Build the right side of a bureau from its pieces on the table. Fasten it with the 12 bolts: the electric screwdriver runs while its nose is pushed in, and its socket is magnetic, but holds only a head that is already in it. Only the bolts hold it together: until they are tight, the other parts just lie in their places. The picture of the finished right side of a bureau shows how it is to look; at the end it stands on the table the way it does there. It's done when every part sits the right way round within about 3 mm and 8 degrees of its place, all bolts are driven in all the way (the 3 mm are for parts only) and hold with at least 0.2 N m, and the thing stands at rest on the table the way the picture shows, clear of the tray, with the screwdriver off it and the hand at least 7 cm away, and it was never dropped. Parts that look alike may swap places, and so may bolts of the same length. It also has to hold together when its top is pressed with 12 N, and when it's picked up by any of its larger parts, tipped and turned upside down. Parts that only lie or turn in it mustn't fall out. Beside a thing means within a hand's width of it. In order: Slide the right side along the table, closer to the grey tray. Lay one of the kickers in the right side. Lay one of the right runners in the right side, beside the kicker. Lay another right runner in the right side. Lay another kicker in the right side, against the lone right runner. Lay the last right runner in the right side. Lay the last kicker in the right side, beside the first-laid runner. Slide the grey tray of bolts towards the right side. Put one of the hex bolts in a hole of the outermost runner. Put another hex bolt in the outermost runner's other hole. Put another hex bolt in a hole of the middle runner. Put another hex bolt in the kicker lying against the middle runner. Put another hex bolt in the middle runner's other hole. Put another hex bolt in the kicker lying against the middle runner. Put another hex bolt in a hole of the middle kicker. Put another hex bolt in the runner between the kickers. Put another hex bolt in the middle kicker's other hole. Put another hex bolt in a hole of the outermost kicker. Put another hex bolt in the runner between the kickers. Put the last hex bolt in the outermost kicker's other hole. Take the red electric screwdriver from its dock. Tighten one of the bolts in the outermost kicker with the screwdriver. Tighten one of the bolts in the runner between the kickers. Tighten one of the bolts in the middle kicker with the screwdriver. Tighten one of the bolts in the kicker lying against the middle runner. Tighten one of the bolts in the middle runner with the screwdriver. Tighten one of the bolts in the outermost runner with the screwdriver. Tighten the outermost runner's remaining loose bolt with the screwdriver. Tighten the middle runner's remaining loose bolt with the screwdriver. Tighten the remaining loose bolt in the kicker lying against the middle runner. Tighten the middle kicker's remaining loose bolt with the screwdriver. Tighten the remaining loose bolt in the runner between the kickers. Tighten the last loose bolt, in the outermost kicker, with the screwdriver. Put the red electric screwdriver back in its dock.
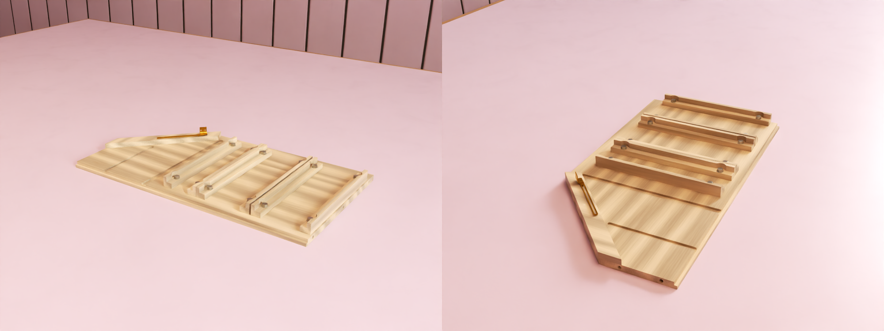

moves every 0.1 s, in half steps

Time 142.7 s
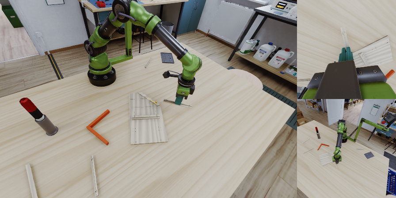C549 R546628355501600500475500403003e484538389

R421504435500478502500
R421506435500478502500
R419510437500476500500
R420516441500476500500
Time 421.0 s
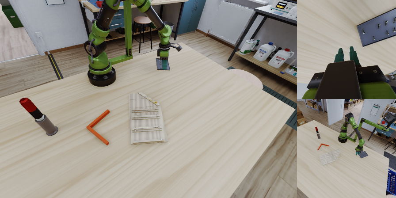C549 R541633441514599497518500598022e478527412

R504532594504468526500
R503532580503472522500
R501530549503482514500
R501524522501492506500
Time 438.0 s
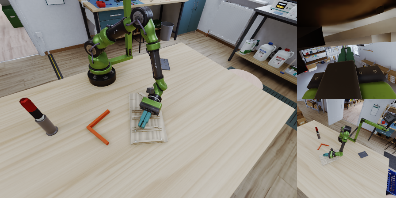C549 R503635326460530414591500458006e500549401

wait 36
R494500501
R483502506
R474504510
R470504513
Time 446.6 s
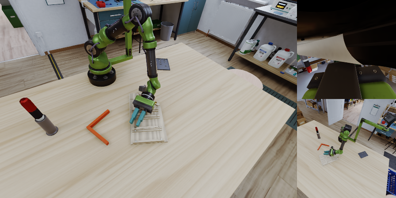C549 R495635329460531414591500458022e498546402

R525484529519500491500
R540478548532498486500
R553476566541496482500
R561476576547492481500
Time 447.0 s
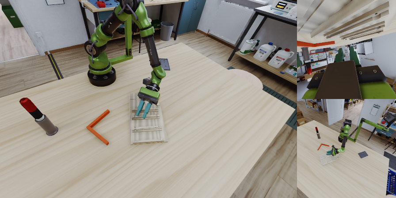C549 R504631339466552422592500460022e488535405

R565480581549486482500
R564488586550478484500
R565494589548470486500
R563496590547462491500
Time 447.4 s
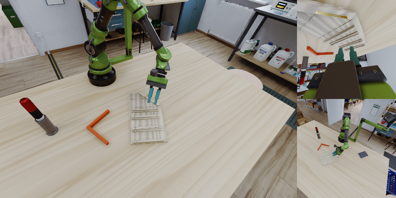C549 R517628358484580442597501475022e475526407

R561496590548456495500
R557498591547452497500
R553502592543448500500
R550504597540448505500
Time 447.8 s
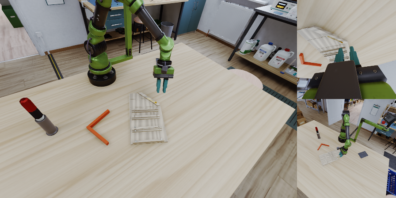C549 R530627378502595470599502511022e469524405

R548504599539448507500
R542506599535448510500
R538508598527450510500
R534508599518450508500
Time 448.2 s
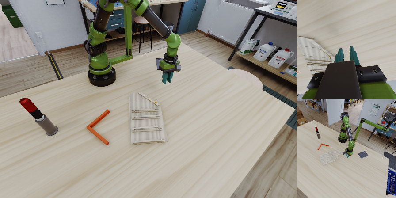C549 R539628399502600495588501548022e474527401

R532508599512450505500
R529508598507450502500
R526508599502450500500
R522508600500450498500
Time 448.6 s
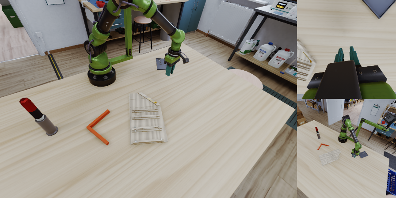C549 R545630420500600500564500577022e482531403

R519510598500450500500
R517512599502448500500
R517516599502446500500
R515520597500446500500
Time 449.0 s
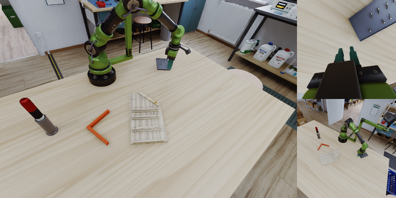C549 R549632442500600500529500596022e491536409

R513524596500446500500
R511528590500448500500
R510528576501456498500
R505528548501472498500
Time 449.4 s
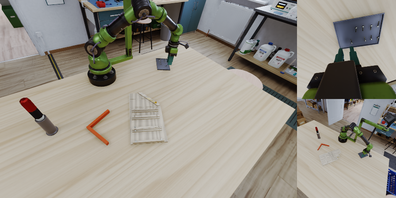C549 R552638461500600500491500600022e499544417

R503524522500486500500
hold
R500504500
hold
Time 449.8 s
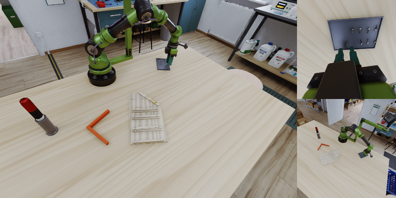C549 R552641464500600500485500599022e501546419

hold
hold
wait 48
R500500500501500498491
R499506504502500493500
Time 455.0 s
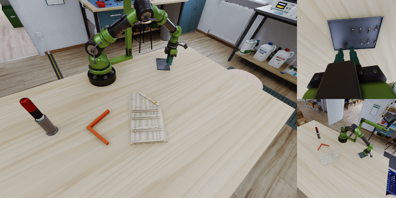C549 R552641464501600501485499599022e501546418

R498514507503500487490
R499516506501500487500
R500516502
R500512500
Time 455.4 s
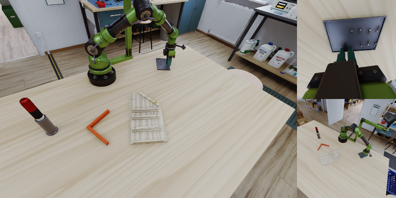C549 R552645465508600502486500599012e500545419

R500512500
R502510500
R502508500
hold
R502504500500500500488
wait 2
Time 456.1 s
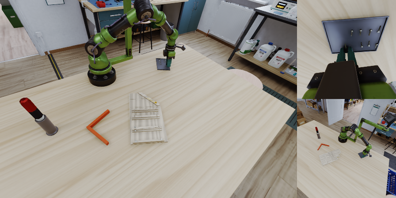C549 R552646465507600501486500599012e501546419

hold
hold
hold
hold
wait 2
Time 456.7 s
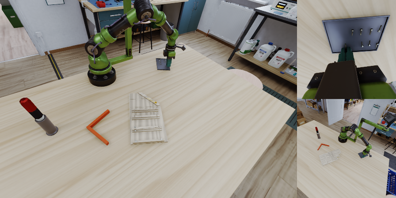C549 R552646465507600501486500599006e501546419

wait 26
R499502502
R499490502
R500472498
R504458481501506494500
R507452461500516490500
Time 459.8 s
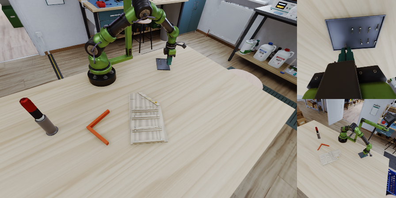C549 R552641463509600502487500599006e498543418

R509458436500528484500
R512464411499536478500
R511470399498540476500
R508474397496542476500
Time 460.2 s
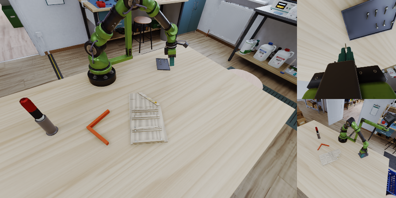C549 R555633446524597497512500599006e487533413

R506480396494542477500
R504482394492540477500
R501484393491540478500
R497486394489540478500
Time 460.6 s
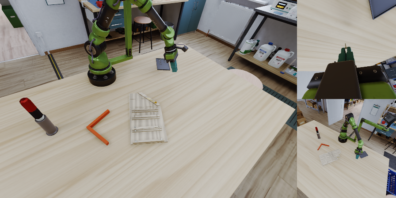C549 R555629423538591483542500591006e478527413

R495488394487542479500
R493488393485542479500
R489488392483542481500
R483490393481542482500
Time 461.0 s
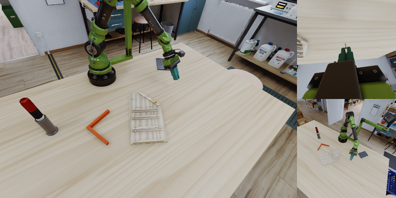C549 R554626400542582461567500574006e475525416

R481492394479544482500
R479496394480544484500
R474496393478544485500
R472498392474544488500
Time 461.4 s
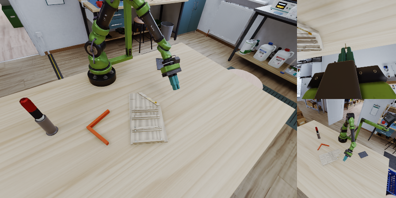C549 R550625379536571440586500552006e479527416

R470500392473546490500
R469502394473548490500
R467506397471548492500
R465510397468548497500
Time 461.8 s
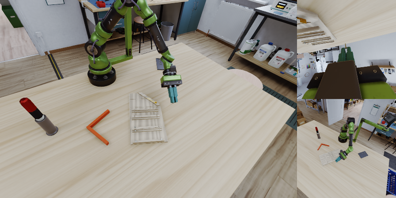C549 R542626353512552416599500515006e489534414

R466516399469550499500
R467520403469550501500
R466524409470548505500
R469526421475542506500e553594465
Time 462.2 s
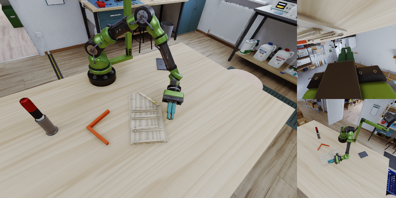C549 R536629334483534408598501482006e504552409

R482526449482528504500
R490522474490514502500
R498514492496506501500
hold
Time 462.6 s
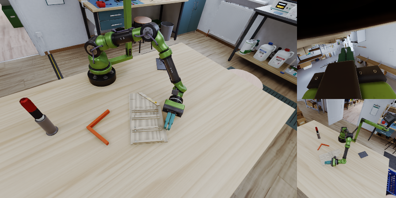C549 R532634324464522409593500463006e510564405

R500500500
hold
hold
hold
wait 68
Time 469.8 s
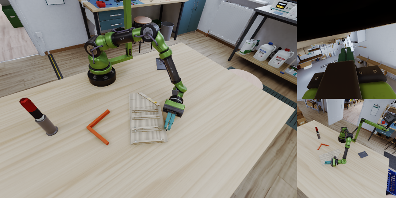C549 R532634324464522409593500463006e509564405

R493502504
R480502509
R470502511
R466504512
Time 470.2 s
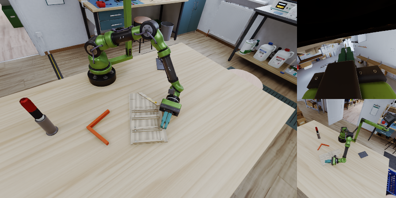C549 R528635326464522409593500463006e509562406

R474508510
R485512508
R495512503
R498510500
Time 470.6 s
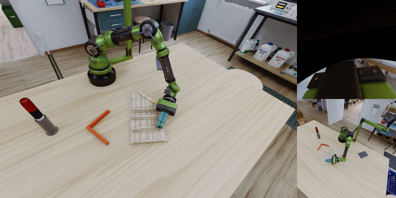C549 R525637327464522409593500463006e509561406

R500508500
R500506500
R500506500
R500504500
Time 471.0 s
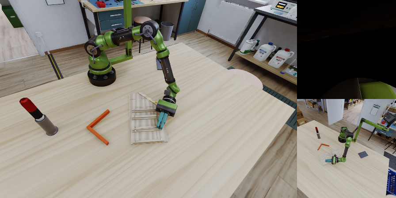C549 R525638327464522409593500463006e509562406

R500506500
hold
hold
hold
hold
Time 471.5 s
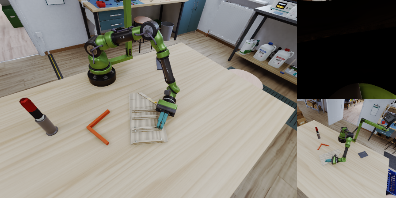C549 R525638328464522409593500463006e509562406

hold
hold
R500504500
hold
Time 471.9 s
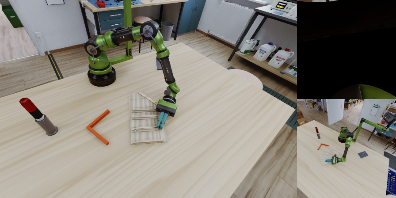C549 R525639328464522409593500463006e509562406

hold
hold
R498498500
hold
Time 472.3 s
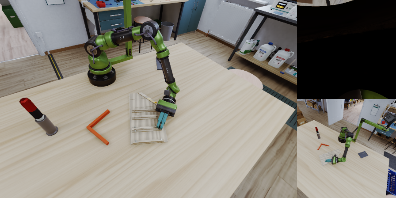C549 R525639328464523409593500463006e509562406

R498500499
R499500496
hold
R500500500
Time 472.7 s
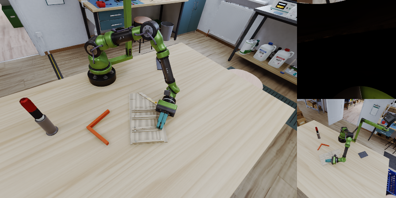C549 R524639327464523409593500463006e509562406

hold
hold
hold
hold
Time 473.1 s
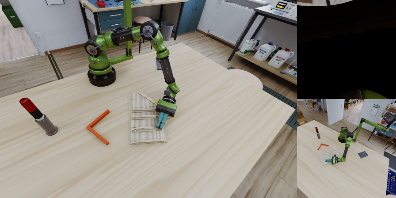C549 R524639327464522409593500463006e509562406

hold
hold
hold
R500502500
